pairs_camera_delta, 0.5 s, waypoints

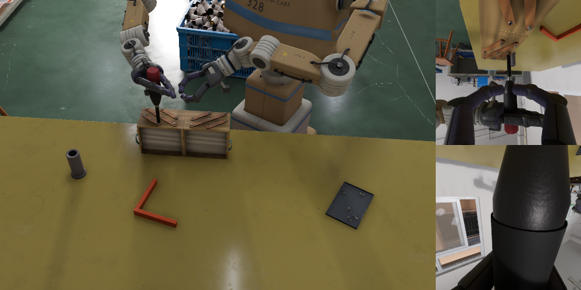R -157 -136 1176, 42 63 -65, 91 -29 31, 0, tips 0 24 142, 0 31 157. L -114 -149 1291, -84 51 17, 27 67 -69, 11, tips 0 14 130, 0 -14 131. Base. Camera 1781, 1 -71 -70

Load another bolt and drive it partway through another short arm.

R: position x=+0 y=+0 z=-1 rotation rx=+0.3 ry=+0.0 rz=+0.0 thumb thumb_x=+10 thumb_y=+33 thumb_z=-34 index index_x=-10 index_y=-62 index_z=-23 | L: position x=+0 y=+0 z=+0 thumb thumb_x=+0 thumb_y=+0 thumb_z=+0 index index_x=+0 index_y=+0 index_z=+0 | base forward=+0 left=+0 turn_left=+0.0
